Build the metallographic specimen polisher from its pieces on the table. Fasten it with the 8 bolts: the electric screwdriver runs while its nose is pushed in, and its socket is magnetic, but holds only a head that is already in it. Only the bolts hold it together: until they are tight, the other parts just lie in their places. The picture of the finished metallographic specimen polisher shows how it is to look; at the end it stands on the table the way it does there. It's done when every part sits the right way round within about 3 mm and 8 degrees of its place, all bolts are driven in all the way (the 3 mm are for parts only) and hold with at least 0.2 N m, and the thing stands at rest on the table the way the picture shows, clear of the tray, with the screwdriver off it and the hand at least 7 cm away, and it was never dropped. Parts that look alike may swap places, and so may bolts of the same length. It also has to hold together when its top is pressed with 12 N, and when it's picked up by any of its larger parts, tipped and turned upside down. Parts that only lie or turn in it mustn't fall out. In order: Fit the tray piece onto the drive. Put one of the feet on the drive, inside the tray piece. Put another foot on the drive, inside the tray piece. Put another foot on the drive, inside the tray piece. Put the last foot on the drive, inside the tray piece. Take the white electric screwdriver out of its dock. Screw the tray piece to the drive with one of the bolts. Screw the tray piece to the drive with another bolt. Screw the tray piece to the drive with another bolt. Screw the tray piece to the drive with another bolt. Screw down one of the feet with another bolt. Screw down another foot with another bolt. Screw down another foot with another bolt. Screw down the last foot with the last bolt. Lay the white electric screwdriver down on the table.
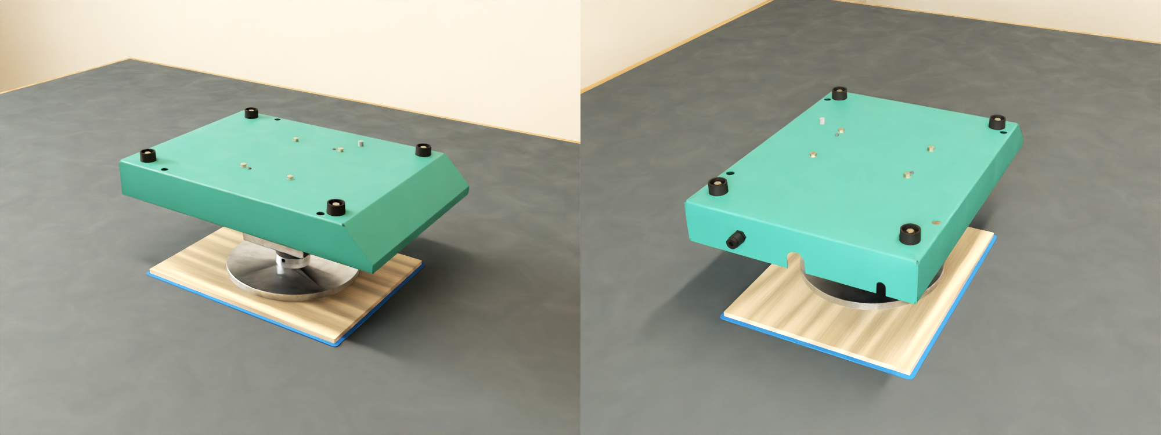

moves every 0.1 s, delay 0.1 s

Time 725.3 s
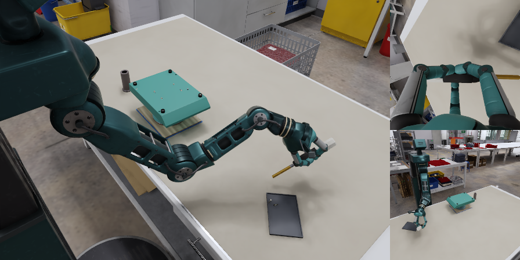C542 R593675413559580502424555534016t500492643i506504644m471517653e488664397

R500498501517508500500
R500498502517508499500
R500499501517507499500
R500500501517507499500
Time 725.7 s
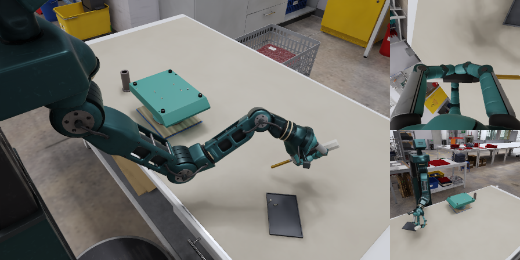C542 R593674414561578516430544556016t500492643i506504644m471517653e489664395

R500499501517508499500
R500499501517508499500
R500499501517508499500
R500500501517508499500
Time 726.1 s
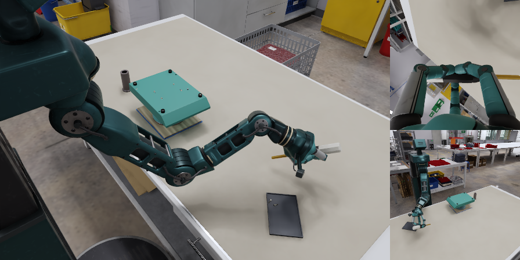C542 R594674414565571528438528573016t500492643i506504644m471517653e488665394

R500500501516508499500
R500500501516507500500
R500500501517507500500
R500500501517508499500
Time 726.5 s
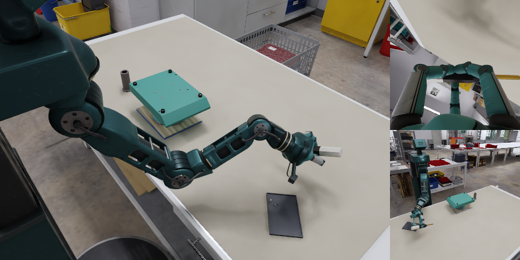C542 R594674415569562537447509584016t500492643i506504644m471517653e487667392

R499500501517508499500
R499500502517508499500
R499501502517508499500
R499501502517508499500
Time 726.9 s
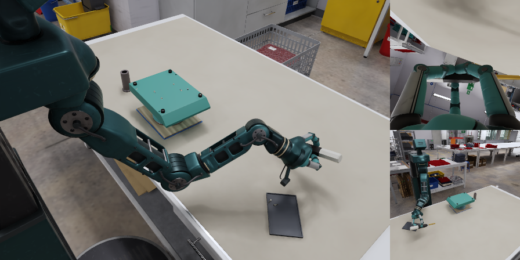C542 R594675416575551543458487590016t500492643i506504644m471517653e485668391

R499500501516508500500
R499501501516508500500
R499501501517508499500
R499501502517508499500
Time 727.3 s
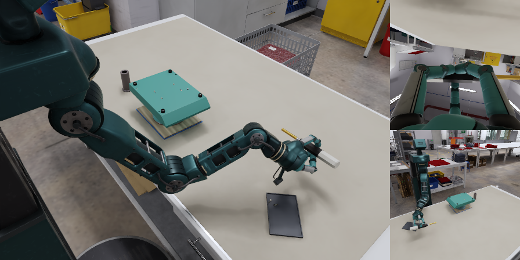C542 R594675417581539544469464588016t500492643i506504644m471517653e483670390

R499500502517508500500
R498501502517508500500
R498501502516508500500
R499501502516508500500
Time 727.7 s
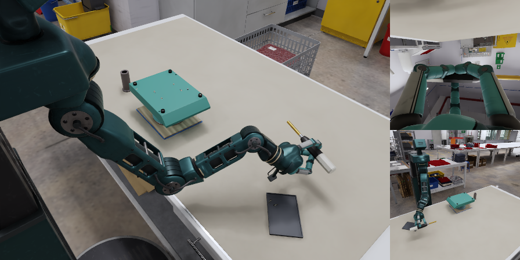C542 R594675417586527542479443579016t500492643i506504644m471517653e481671390

R499501502517508500500
R499501502517508500500
R498501502516508500500
R498501502516508500500
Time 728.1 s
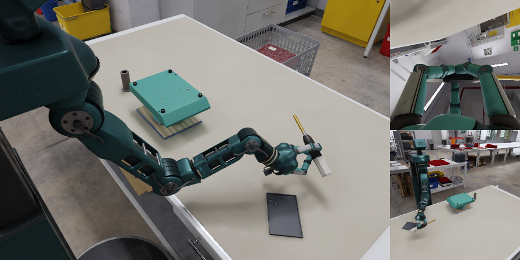C542 R594676418591517537488424564016t500492643i506504644m471517653e479672390

R498501502517508500500
R498500502517508500500
R498500502516508500500
R498500502516508500500
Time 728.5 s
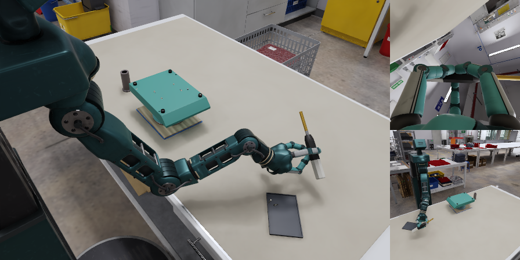C542 R593676419595509528496410544016t500492643i506504644m471517653e477673391

R498501502516509501500
R499501501513507501500
R500500500507503500500
hold
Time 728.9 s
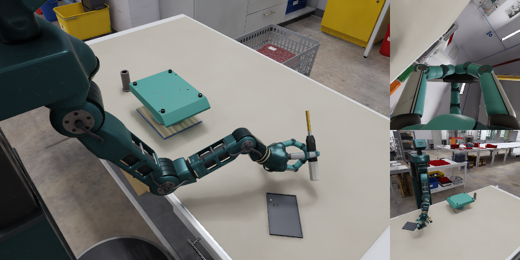C542 R593677419598505519500403525016t500492643i506504644m471517653e476674391

R499499500
hold
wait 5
R500499500501501500500
R499500500507504500500
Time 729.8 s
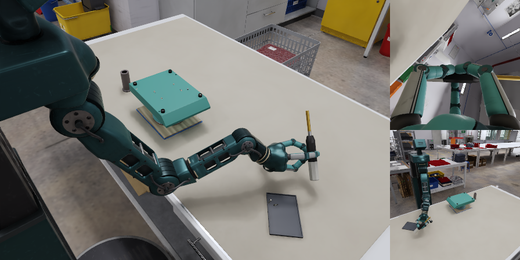C542 R593677419598505519500403524016t500492643i506504644m471517653e476674391

R498501501513507500500
R497501502516508501500
R498500502517508501500
R498499501517509500500
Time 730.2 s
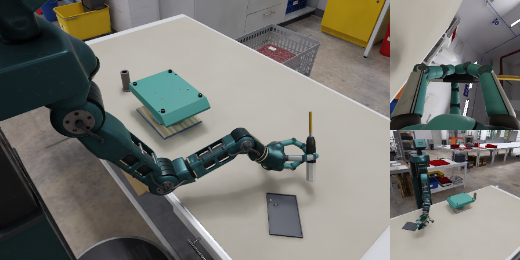C542 R592677419599503511502400508016t500492643i506504644m471517653e475674392

R498499501516509501500
R498499502516508501500
R498499502516508501500
R498499501516508501500
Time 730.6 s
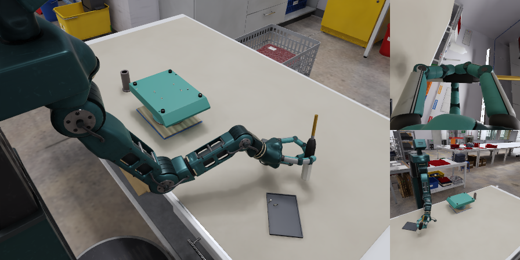C542 R592677420600503498503402482016t500492643i506504644m471517653e475674393

R498499501517508501500
R498499502517508501500
R498499502516508501500
R497499501516508501500
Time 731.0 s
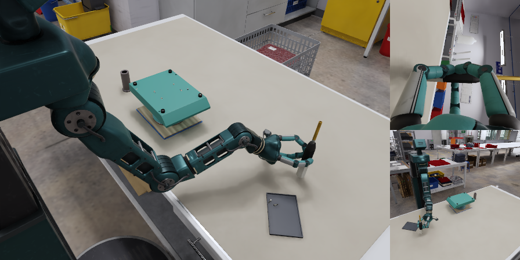C542 R591678420599507487501409458016t500492643i506504644m471517653e475673394

R497499501516508501500
R497499501516508501500
R498499501516508502500
R498499500516508502500
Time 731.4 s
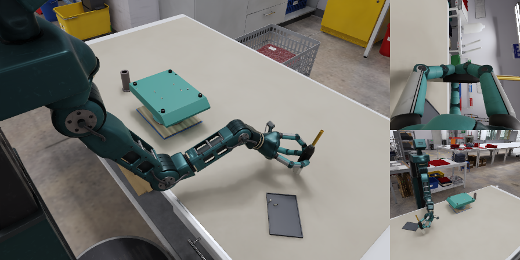C542 R590678420596514477496422437016t500492643i506504644m471517653e475673395

R498499500516508501500
R497499501516508501500
R497498501517508502500
R497498500517508502500
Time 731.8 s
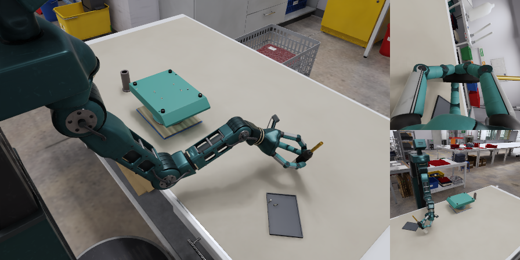C542 R589678420593523470489440421016t500492643i506504644m471517653e476673396

R498499500516508502500
R498499500516508502500
R498499500516508502500
R498499500516508502500
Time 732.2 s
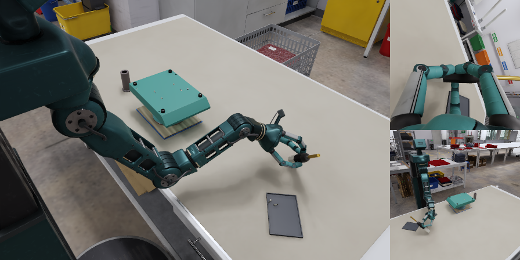C542 R588678420588534466480461410016t500492643i506504644m471517653e477672397

R498499500516508502500
R497498500517508502500
R497498499517508502500
R498498499516508502500
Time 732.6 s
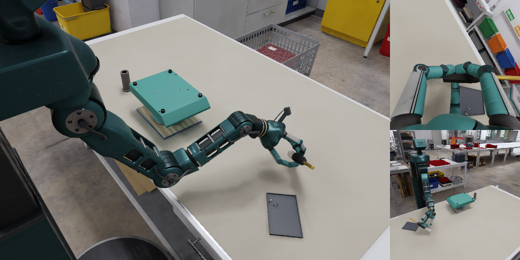C542 R587679420582546466470484406016t500492643i506504644m471517653e478671397

R498499499516508502500
R498499500516508502500
R498499500516508502500
R498498500517508502500
